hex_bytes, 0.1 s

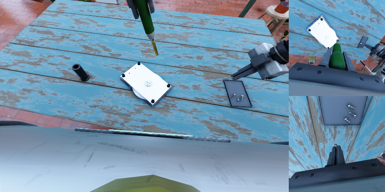R 381 361 267, -29 95 7, 12 11 -99, 3. L -3 155 332, 33 94 -9, 94 -34 -4, 34. Base. Head 4 64. Camera 1233, 0 90 44, 100 0 0

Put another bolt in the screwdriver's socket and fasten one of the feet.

7507F47F6806789A10FFF8027FD7FA7F3804800FFF800800800800800
